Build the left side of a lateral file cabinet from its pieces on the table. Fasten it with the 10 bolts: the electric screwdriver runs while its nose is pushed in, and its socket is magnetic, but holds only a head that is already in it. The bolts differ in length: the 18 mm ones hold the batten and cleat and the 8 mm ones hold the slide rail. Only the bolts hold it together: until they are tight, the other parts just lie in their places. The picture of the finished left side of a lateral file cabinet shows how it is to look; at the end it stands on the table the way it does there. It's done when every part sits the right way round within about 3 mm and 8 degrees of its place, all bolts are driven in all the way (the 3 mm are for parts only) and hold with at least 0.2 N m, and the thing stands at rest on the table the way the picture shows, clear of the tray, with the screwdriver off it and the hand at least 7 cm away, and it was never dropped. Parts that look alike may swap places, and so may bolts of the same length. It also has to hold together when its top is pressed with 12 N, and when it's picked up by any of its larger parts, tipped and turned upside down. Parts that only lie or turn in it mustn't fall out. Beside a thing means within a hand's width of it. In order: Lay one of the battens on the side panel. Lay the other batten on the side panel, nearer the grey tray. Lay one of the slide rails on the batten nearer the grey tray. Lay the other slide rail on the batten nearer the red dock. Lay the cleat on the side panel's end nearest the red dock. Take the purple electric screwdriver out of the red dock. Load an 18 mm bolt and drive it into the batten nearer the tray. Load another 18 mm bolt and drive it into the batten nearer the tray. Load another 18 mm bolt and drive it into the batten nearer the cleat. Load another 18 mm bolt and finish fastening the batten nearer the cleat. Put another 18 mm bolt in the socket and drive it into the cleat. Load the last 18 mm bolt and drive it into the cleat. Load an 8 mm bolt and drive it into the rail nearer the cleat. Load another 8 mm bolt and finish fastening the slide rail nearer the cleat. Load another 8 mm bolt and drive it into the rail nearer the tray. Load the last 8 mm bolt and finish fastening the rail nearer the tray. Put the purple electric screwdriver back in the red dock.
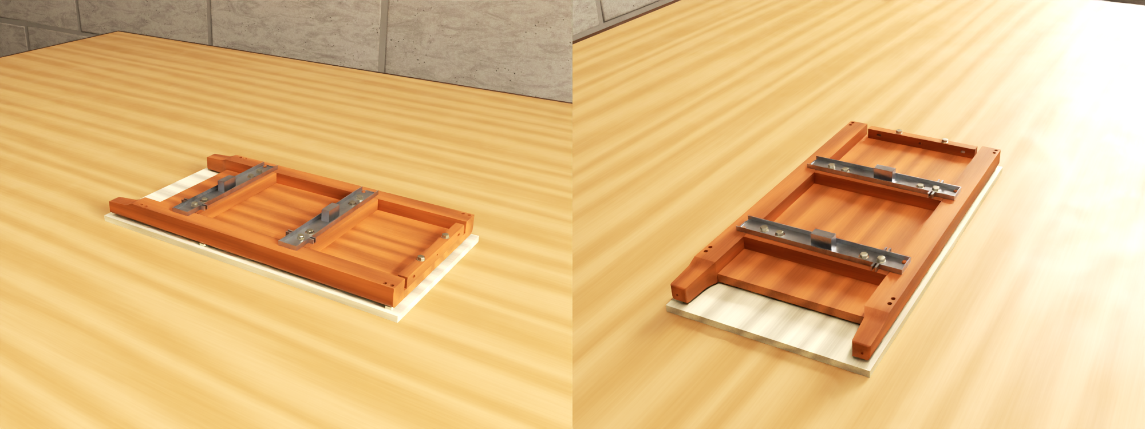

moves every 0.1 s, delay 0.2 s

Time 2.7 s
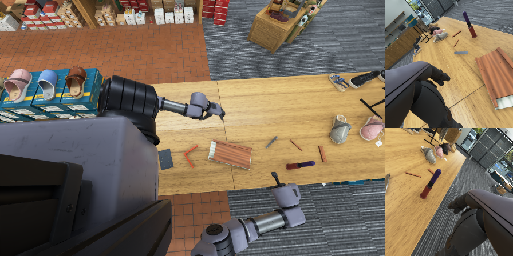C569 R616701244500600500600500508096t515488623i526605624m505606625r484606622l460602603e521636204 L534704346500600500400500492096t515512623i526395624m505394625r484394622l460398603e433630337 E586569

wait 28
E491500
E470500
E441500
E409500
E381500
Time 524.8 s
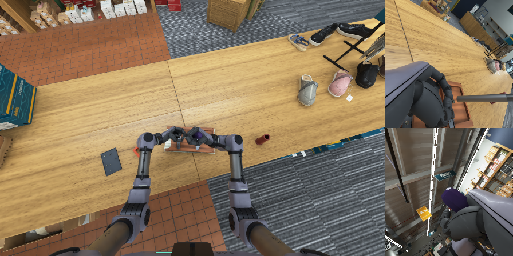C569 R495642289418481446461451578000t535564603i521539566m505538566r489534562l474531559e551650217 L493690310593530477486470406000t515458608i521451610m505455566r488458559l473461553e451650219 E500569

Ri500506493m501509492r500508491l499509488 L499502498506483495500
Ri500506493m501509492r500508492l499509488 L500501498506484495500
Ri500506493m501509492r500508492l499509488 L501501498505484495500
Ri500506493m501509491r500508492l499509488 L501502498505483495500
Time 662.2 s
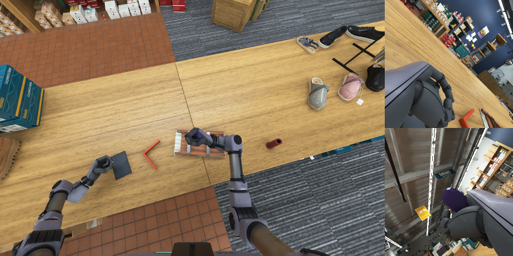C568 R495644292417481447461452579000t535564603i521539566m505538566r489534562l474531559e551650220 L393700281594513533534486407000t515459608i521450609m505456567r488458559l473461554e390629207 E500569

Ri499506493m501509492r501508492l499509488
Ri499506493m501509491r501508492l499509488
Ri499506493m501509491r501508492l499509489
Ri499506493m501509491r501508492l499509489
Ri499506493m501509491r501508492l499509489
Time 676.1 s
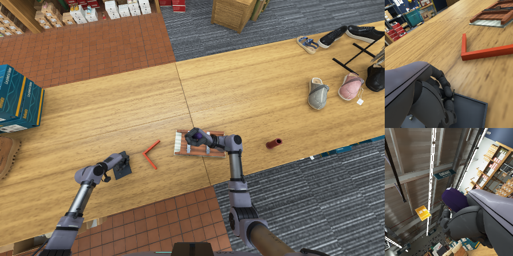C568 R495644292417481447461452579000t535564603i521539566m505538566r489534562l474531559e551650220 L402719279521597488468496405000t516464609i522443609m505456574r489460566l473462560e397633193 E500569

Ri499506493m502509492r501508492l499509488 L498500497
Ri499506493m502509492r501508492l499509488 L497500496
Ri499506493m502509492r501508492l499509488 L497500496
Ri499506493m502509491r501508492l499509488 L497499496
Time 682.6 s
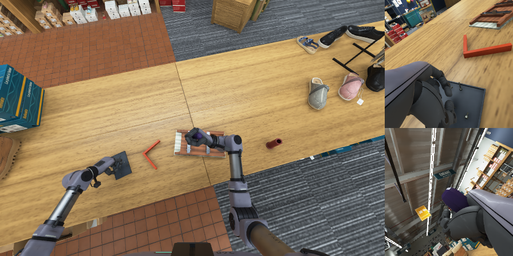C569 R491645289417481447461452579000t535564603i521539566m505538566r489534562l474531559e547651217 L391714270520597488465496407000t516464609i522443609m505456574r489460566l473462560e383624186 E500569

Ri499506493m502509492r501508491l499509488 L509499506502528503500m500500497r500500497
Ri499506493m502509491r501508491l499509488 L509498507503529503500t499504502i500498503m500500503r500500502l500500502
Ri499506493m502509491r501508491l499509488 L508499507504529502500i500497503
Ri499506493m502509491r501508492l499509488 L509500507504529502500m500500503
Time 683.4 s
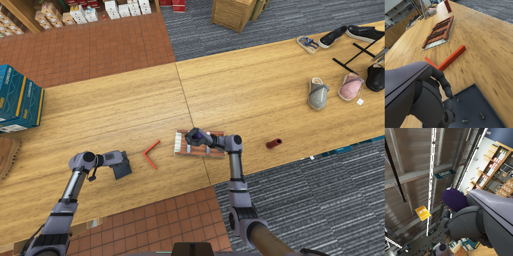C568 R495644292417481447461452579000t535564603i521539566m505538566r489534562l474531559e551650220 L402712279503599490408498460000t516463608i522444610m505456574r489460566l473462559e393632204 E500569

Ri499507493m502509491r501508492l499509488 L507500505504529500500
Ri499507493m502509492r501508492l499509488 L506500504504527499500
Ri499506493m502509492r501508492l499509488 L504501503503524499500
Ri499506493m502509491r501508491l499509488 L502501502502518500500
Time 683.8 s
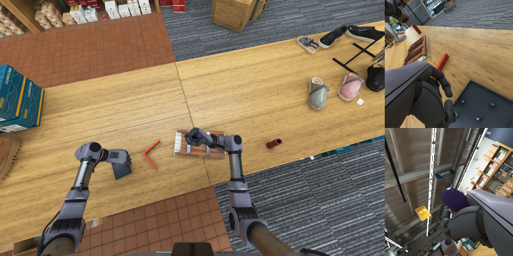C568 R495644292417481447461452579000t535564603i521539566m505538566r489534562l474531559e551650220 L405712281500600496400500503000t516463608i522444610m505456574r489460566l473462559e400637213 E500569

Ri499506493m502509491r501508491l499509488 L501500501502511500500
Ri499506493m502509491r501508491l499509487 L501500500501505500500
Ri499506493m502509491r501508492l499509487
Ri499506493m502509491r501508492l499509488 L500500500
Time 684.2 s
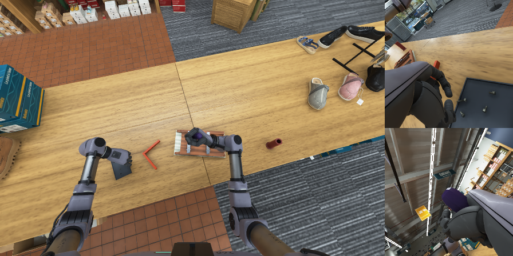C568 R495644292417481447461452579000t535564603i521539566m505538566r489534562l474531559e551650220 L406712282500600500403500526000t516463608i522444610m505456574r489460566l473462559e405639219 E500569

Ri499506493m502509491r501508492l499509488
Ri499506493m502509492r501508492l499509488
Ri499506493m502509492r501508492l499509488
Ri499506493m502509492r501508492l499509488
Ri499506493m502509491r501508492l499509488
Ri499506493m502509491r501508492l499509488
Ri499506493m502509491r501508492l499509488
Ri499506493m502509491r501508492l499509488
Ri499506493m502509491r501508492l499509488
Ri499506493m502509492r501508492l499509488
Ri499506493m502509492r501508492l499509488
Ri499506493m502509492r501508492l499509488
Ri499506493m502509491r501508492l499509488
Ri499506493m502509491r501508492l499509488
Ri499506493m502509491r501508492l499509488
Ri499506493m502509491r501508492l499509488
Ri499506493m502509491r501508492l499509488
Ri499506493m502509492r501508492l499509488
Ri499506493m502509492r501508492l499509488
Ri499506493m502509492r501508492l499509488
Ri499506493m502509491r501508492l499509488
Ri499506493m502509491r501508492l499509488
Ri499506493m502509491r501508492l499509488
Ri499506493m502509491r501508492l499509488
Ri499506493m502509491r501508492l499509488
Ri499506493m502509491r501508492l499509488
Ri499506493m502509492r501508492l499509488
Ri499506493m502509492r501508492l499509488
Ri499506493m502509492r501508492l499509488
Ri499506493m502509491r501508492l499509488
Ri499506493m502509491r501508492l499509488
Ri499506493m502509491r501508492l499509488
Ri499506493m502509491r501508492l499509488
Ri499506493m502509491r501508492l499509488
Ri499506493m502509492r501508492l499509488 L500504498
Ri499506493m502509492r501508492l499509488 L499512494
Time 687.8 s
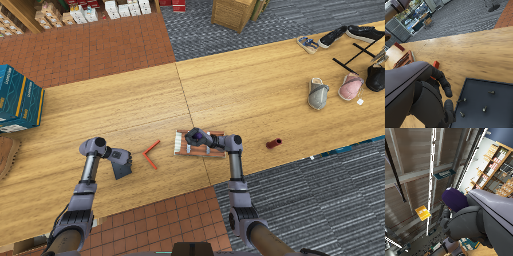C568 R495644292417481447461452579000t535564603i521539566m505538566r489534562l474531559e551650220 L406712282500600500404500527000t516463608i522444610m505456574r489460566l473462559e405639219 E500569

Ri499506493m502509492r501508492l499509489 L499515493
Ri499506493m502509491r501508492l499509489 L499512495
Ri499506493m502509491r501508492l499509488 L500508499
Ri499506493m502509491r501508492l499509488 L500505500
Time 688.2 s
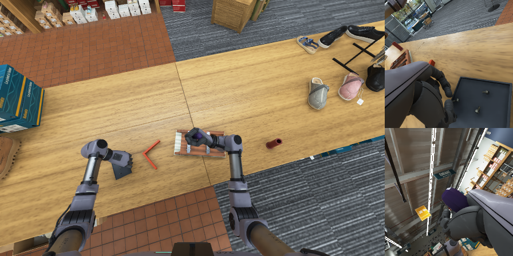C569 R491645289417481447461452579000t535564603i521539566m505538566r489534562l474531559e547651217 L401718276500600500404500527000t516463608i522444610m505456574r489460566l473462559e402641216 E500569

Ri499506493m502509491r501508492l499509488
Ri499506493m502509491r501508492l499509488 L499500499
Ri499506493m502509491r501508492l499509488 L498500498
Ri499506493m502509491r501508492l499509488 L498500498
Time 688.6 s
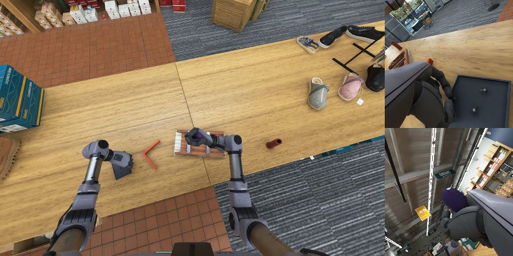C568 R495644292417481447461452579000t535564603i521539566m505538566r489534562l474531559e551650220 L406719279500600500404500527000t516463608i522444610m505456574r489460566l473462559e407640220 E500569

Ri499506493m502509491r501508491l499509488 L498500498
Ri499506493m502509491r501508491l499509488 L498500498
Ri499506493m502509491r501508491l499509488 L498500498
Ri499506493m502509491r501508492l499509488 L498500498
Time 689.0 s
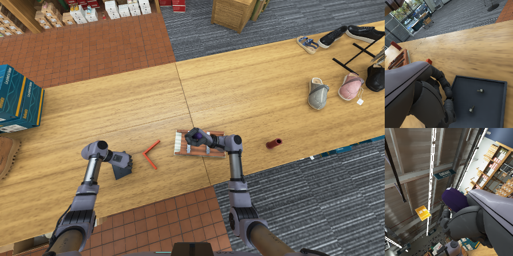C568 R495644292417481447461452579000t535564603i521539566m505538566r489534562l474531559e551650220 L405719278500600500404500527000t516463608i522444610m505456574r489460566l473462559e406640219 E500569

Ri499506493m502509491r501508492l499509488 L498500497
Ri499506493m502509491r501508492l499509488 L497500497
Ri499506493m502509491r501508492l499509488 L497500497
Ri499506493m502509491r501508492l499509488 L497500497
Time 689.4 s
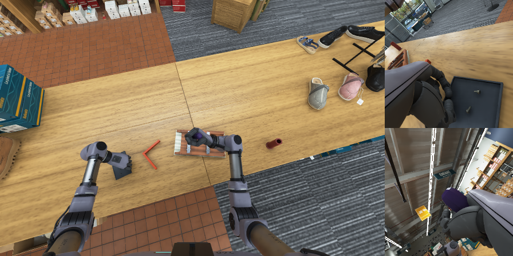C568 R495644292417481447461452579000t535564603i521539566m505538566r489534562l474531559e551650220 L404719277500600500404500527000t516463608i522444610m505456574r489460566l473462559e406640218 E500569

Ri499506493m502509491r501508492l499509488 L498500497
Ri499506493m502509491r501508492l499509488 L498500497
Ri499506493m502509491r501508491l499509488 L498500497
Ri499506493m502509491r501508491l499509488 L498500497
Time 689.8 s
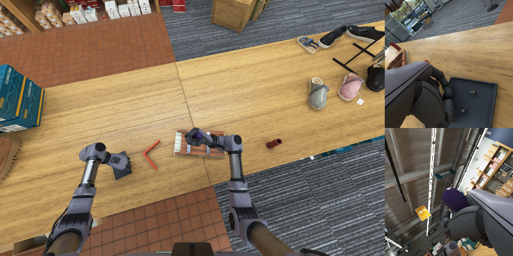C568 R495644292417481447461452579000t535564603i521539566m505538566r489534562l474531559e551650220 L403719276500600500404500527000t516463608i522444610m505456574r489460566l473462559e404639217 E500569

Ri499506493m502509491r501508491l499509488 L498500497
Ri499506493m502509491r501508492l499509488 L497500497
Ri499506493m502509492r501508492l499509488 L497500497
Ri499506493m502509492r501508492l499509488 L497501498
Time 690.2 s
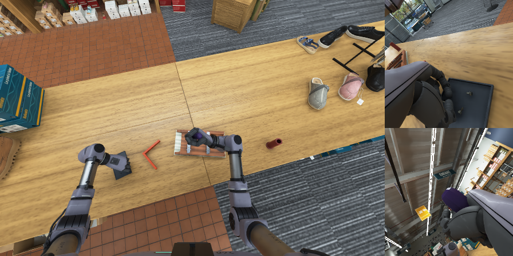C568 R495644292417481447461452579000t535564603i521539566m505538566r489534562l474531559e551650220 L402719275500600500404500527000t516463608i522444610m505456574r489460566l473462559e404639216 E500569

Ri499506493m502509491r501508492l499509488 L498496500t500502500i500498500
Ri499506493m502509491r501508492l499509488 L500489503500498500500
Ri499506493m502509491r501508492l499509488 L501486506500497500500
Ri499506493m502509491r501508491l499509488 L502489508500497500500
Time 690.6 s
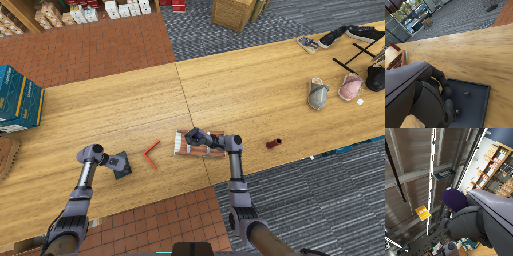C569 R491645289417481447461452579000t535564603i521539566m505538566r489534562l474531559e547651217 L397718271500600500403500526000t515463608i522443610m505456574r489460566l473462559e398639211 E500569

Ri499506493m502509491r501508491l499509488 L502492507500497500500
Ri499506493m502509491r501508491l499509488 L501496504
Ri499506493m502509491r501508492l499509488 L500498501500499499500
Ri499506493m502509491r501508492l499509488
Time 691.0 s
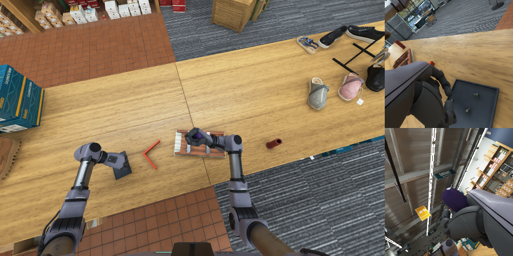C568 R495644292417481447461452579000t535564603i521539566m505538566r489534562l474531559e551650220 L402713277500600500402500522000t515464608i522442610m505456574r489460566l473462559e400637214 E500569

Ri499506493m502509491r501508492l499509488
Ri499506493m502509491r501508492l499509488
Ri499506493m502509491r501508492l499509488
Ri499506493m502509491r501508492l499509488
Ri499506493m502509491r501508492l499509488
Ri499506493m502509491r501508491l499509488
Ri499506493m502509491r501508491l499509488
Ri499506493m502509491r501508491l499509488
Ri499506493m502509491r501508492l499509488
Ri499506493m502509492r501508492l499509488
Ri499506493m502509492r501508492l499509488
Ri499506493m502509491r501508492l499509488
Ri499506493m502509491r501508492l499509488
Ri499506493m502509491r501508492l499509488
Ri499506493m502509491r501508491l499509488
Ri499506493m502509491r501508491l499509488
Ri499506493m502509491r501508491l499509488
Ri499506493m502509491r501508492l499509488
Ri499506493m502509491r501508492l499509488
Ri499506493m502509491r501508492l499509488
Ri499506493m502509491r501508492l499509488
Ri499506493m502509491r501508492l499509487
Ri499506493m502509491r501508492l499509487
Ri499506493m502509491r501508492l499509488
Ri499506493m502509492r501508492l499509488
Ri499506493m502509492r501508492l499509488
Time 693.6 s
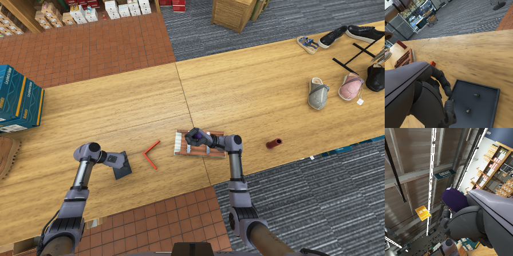C568 R495644292417481447461452579000t535564603i521539566m505538566r489534562l474531559e551650220 L402713277501600500402500521000t515464608i522442610m505456574r489460566l473462559e400637214 E500569

Ri499506493m502509492r501508492l499509488
Ri499506493m502509491r501508491l499509488
Ri499506493m502509491r501508491l499509488
Ri499506493m502509491r501508492l499509488
Ri499506493m502509491r501508492l499509488
Ri499506493m502509491r501508492l499509488
Ri499506493m502509491r501508492l499509488
Ri499506493m502509492r501508492l499509488
Ri499506493m502509492r501508492l499509488
Ri499506493m502509492r501508492l499509488
Ri499506493m502509491r501508492l499509488
Ri499506493m502509491r501508492l499509488
Ri499506493m502509491r501508492l499509488
Ri499506493m502509491r501508492l499509488
Ri499506493m502509491r501508492l499509488
Ri499506493m502509492r501508492l499509488
Ri499506493m502509492r501508492l499509488 L501500502501499500500
Ri499506493m502509492r501508492l499509488 L505499506504497500500
Ri499506493m502509491r501508492l499509488 L509497509507496499500
Ri499506493m502509491r501508492l499509488 L509498508507496498500
Ri499506493m502509491r501508492l499509488 L507499506506497499500
Ri499506493m502509491r501508492l499509488 L504499504504498499500
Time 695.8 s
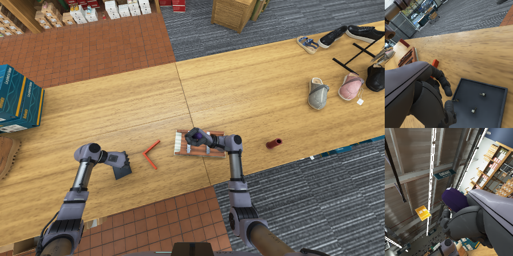C568 R495644292417481447461452579000t535564603i521539566m505538566r489534562l474531559e551650220 L404712279501600506402500518000t515464608i522442610m505456574r489460566l473462559e399636212 E500569

Ri499506493m502509491r501508492l499509488 L501500501
Ri499506493m502509491r501508492l499509488
Ri499506493m502509492r501508492l499509488
Ri499506493m502509492r501508492l499509488
